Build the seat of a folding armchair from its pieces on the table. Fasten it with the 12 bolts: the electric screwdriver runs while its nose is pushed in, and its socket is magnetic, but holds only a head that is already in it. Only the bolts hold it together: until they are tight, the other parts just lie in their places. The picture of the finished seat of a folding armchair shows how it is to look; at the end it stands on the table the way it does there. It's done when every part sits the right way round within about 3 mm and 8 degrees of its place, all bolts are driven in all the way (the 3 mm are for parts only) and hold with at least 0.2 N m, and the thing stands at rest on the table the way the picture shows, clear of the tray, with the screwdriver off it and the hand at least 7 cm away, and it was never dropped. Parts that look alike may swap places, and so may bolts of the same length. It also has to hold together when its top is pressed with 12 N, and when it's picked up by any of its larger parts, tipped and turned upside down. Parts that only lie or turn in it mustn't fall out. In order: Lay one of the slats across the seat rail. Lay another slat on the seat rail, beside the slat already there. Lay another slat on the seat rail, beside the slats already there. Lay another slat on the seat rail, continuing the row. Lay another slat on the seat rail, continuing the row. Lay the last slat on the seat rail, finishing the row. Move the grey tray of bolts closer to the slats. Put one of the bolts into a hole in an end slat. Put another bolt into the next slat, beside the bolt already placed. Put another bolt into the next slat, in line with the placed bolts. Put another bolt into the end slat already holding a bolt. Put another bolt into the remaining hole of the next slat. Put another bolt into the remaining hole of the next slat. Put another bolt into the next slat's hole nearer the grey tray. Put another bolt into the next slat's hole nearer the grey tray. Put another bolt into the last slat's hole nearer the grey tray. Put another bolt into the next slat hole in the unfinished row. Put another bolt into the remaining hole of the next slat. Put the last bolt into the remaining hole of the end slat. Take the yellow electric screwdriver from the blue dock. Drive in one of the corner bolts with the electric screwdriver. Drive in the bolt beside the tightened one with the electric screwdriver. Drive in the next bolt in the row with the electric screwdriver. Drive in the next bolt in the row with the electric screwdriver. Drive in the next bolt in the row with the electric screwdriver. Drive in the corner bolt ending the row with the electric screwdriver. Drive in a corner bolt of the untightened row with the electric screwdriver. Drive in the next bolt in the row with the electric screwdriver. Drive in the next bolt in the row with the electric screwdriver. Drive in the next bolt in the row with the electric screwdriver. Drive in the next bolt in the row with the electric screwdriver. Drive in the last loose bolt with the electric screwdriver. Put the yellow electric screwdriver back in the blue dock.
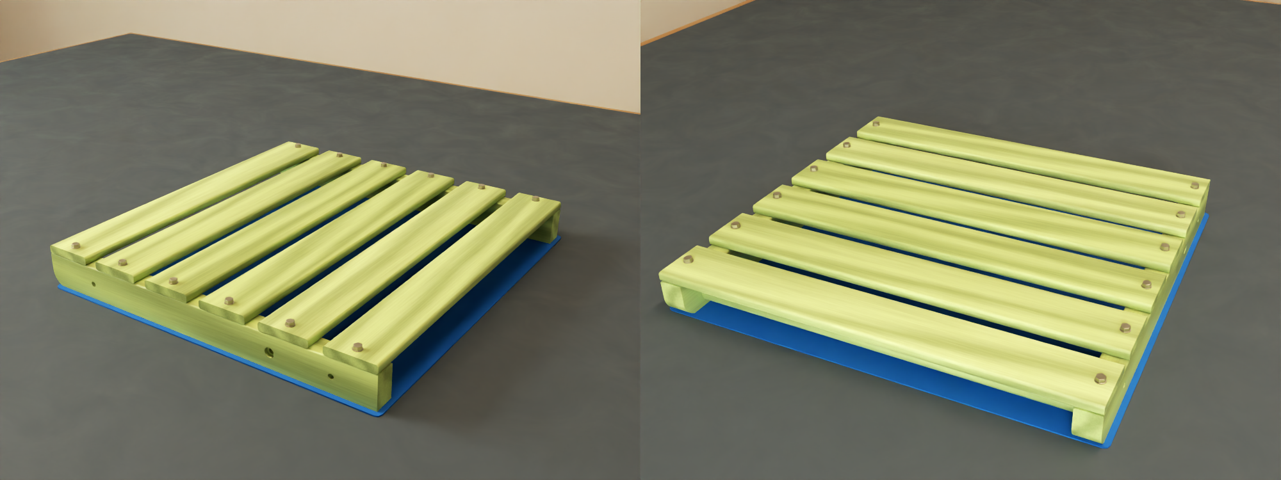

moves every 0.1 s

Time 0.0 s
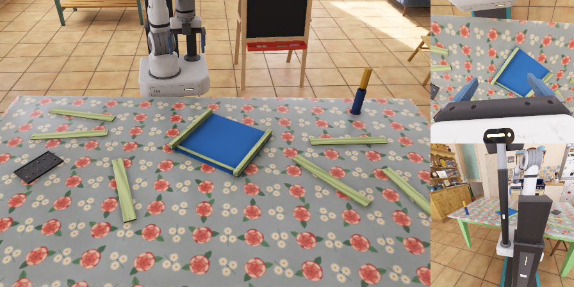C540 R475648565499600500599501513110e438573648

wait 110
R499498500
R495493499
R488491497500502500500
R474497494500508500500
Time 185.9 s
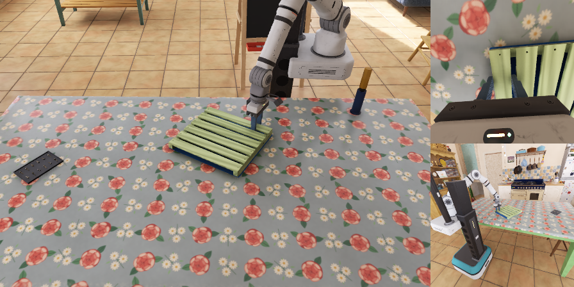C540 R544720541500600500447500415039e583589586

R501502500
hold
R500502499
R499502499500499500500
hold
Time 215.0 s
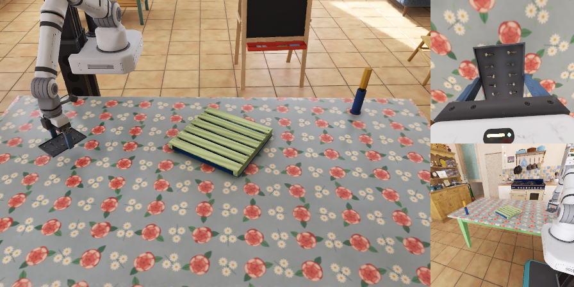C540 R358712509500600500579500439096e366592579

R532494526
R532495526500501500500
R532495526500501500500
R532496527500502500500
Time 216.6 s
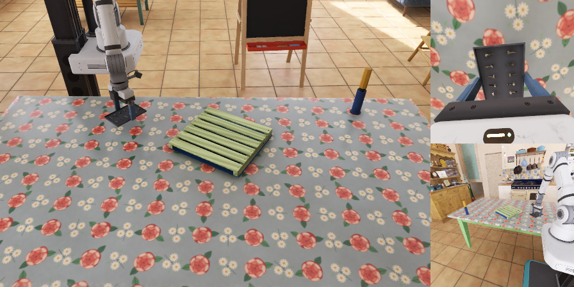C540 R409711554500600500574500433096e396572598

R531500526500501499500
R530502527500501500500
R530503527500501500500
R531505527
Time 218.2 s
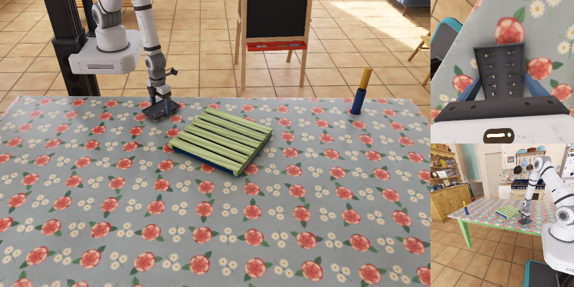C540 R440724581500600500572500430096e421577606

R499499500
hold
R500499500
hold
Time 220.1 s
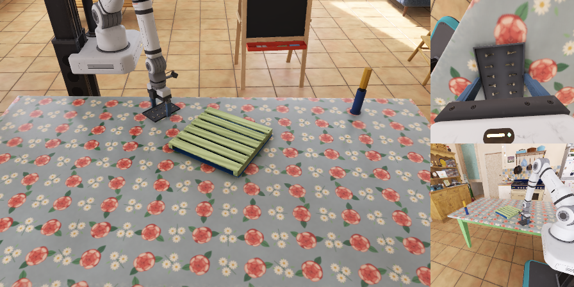C540 R440727581500600500572500430096e422580604

R500497500
hold
hold
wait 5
R500500500500501500514
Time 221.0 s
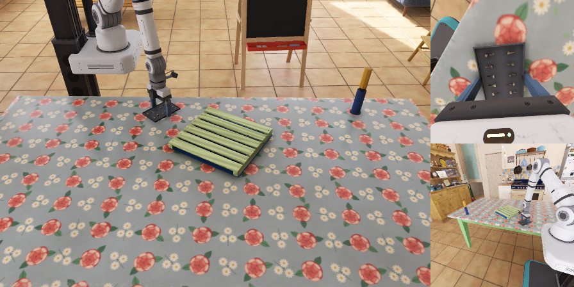C540 R440727581500600500572500430096e422580604

hold
hold
hold
hold
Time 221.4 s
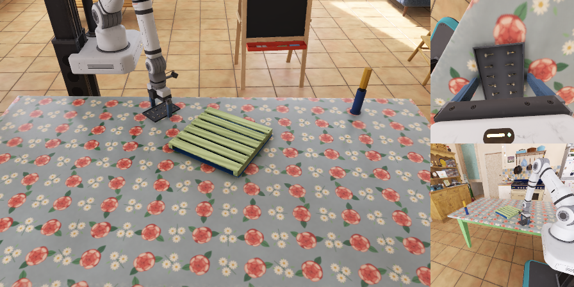C540 R440727581500600500571500430110e422580604

hold
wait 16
R500495501
R500488501
R500479501
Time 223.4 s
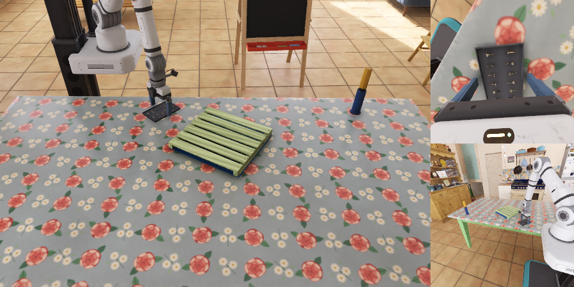C540 R440724581500600500571500430110e421578605

R500472500
R500465500
R500460500
R500457499
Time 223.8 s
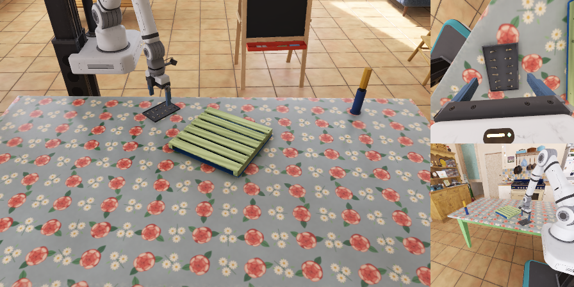C540 R440709581500600500571500430110e415569612

R500456499
R500457500
R500458500
R500462500
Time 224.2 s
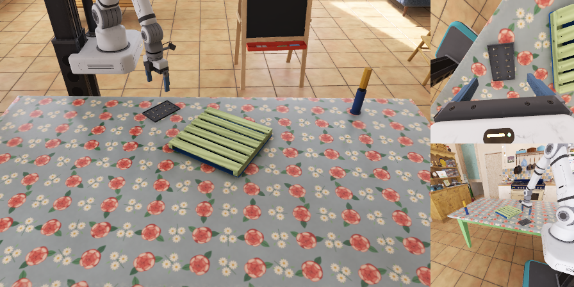C540 R440692581500600500571500429110e407559623

R499467500
R499474500
R500481500
R500489500
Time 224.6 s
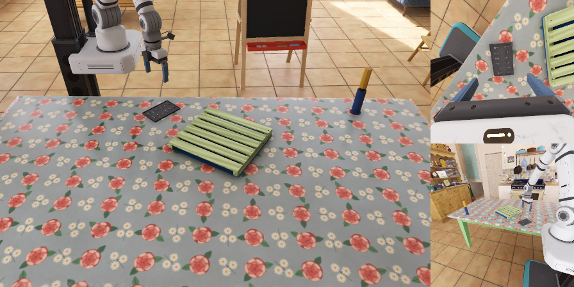C540 R440683581500600500571500429110e402555630

hold
hold
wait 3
R499500499 B500500493
R495500495500501500500 B500500482
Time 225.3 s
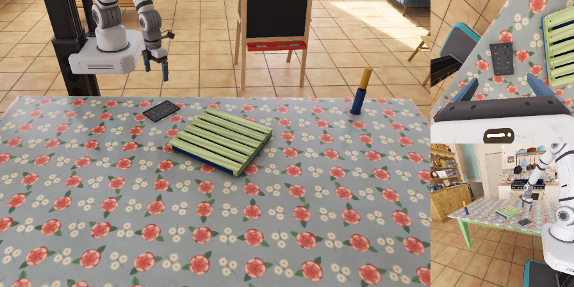C540 R440682581500600500571500429110e401554630

R490500491500503500500 B500500472
R489500490500504500500 B500500473
hold
R502500501500499500500
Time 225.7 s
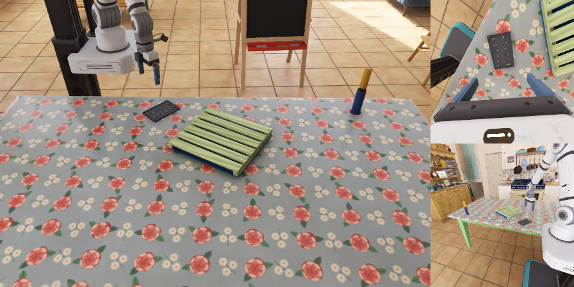C540 R433682575500600500565500424110e398554627

R507500505
R507500506500498500500
R505499504499498500500
R503500503
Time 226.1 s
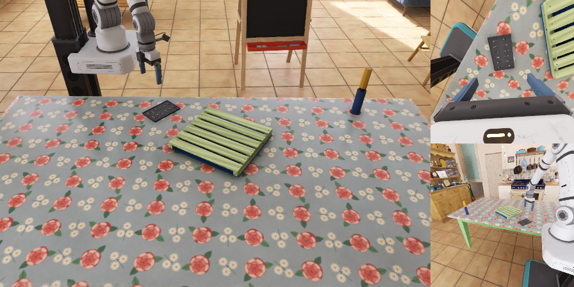C540 R435682576500600500567500425110e399554628

R502500502
R501500501
hold
hold
B500500500
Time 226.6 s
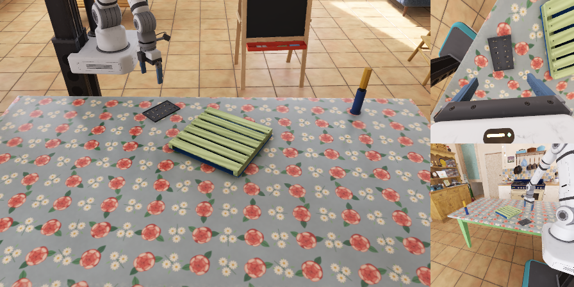C540 R435682577500600499567500426110e399554628

B501500500
B503500500
B507500500
B510500500
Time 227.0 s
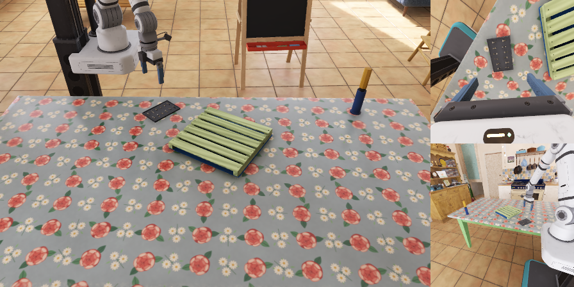C540 R437682577500600499567500426110e401554628

B514500500
B518500500
B522500500
B526500500
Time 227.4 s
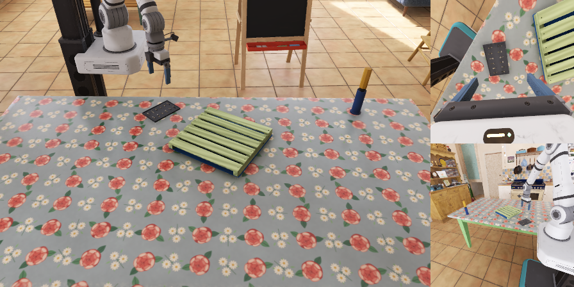C540 R445682576500600499567500426110e408554628

B529500500
B532500500
B535500500
B539500500
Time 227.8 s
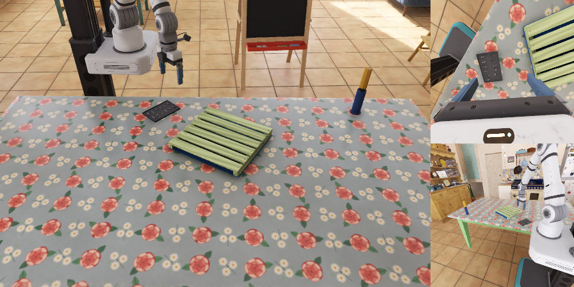C540 R458682575500600499567500426110e420554627

B542500500
B545500500
B547500500
B549500500
